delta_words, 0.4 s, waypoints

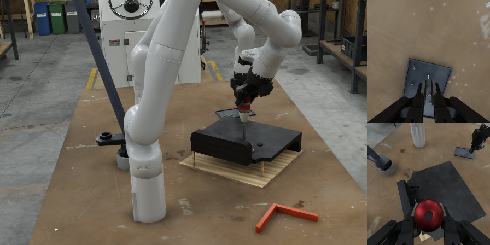R 172 562 1519, -31 82 48, 85 1 53, 37. L 219 770 2030, 0 100 0, 50 0 -86, 10. Camera 814, -2 38 92, 100 4 0

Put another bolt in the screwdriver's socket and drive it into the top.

R left 1 down 5 tipaway 0 close 10
